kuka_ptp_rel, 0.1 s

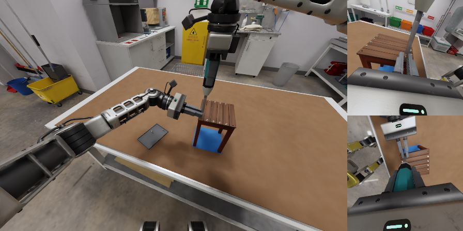R joints 112 28 -90 86 -71 102 -14, 459 -113 363, 1 -1 -100, 96 -27 1, 34. L joints 58 14 -64 64 -46 64 -85, 465 -105 211, -29 -94 -17, -96 30 0, 10. Torso joints 412. Base. Head 0 44. Camera 122 0 529, 72 0 -70, 0 -100 0

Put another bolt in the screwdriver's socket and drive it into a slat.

R: PTP_REL {A1 0.17, A2 -0.21, A3 0.09, A4 -0.38, A5 0.10, A6 0.23, A7 -0.10}
R: GRIP(1.1)
L: GRIP(9.8)
